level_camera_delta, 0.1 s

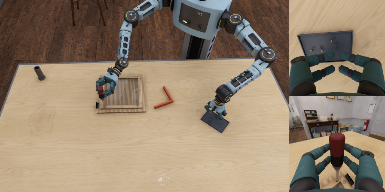R -235 1060 790, -48 16 -86, -87 -1 49, 25, tips 18 -20 131, 19 21 130, -19 21 130, -19 -20 130. L 428 1197 730, 0 100 1, -71 -1 70, 8, tips 19 12 109, 19 -12 109, -19 -12 109, -19 12 109. Base. Camera 1995, 1 81 59, 100 -1 0

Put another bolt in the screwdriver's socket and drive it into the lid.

R501509500500500500485t500524490i501461477m501461477r501537479 L500500500500500500499t500500500i500500500m500500500r500500500 B500500500
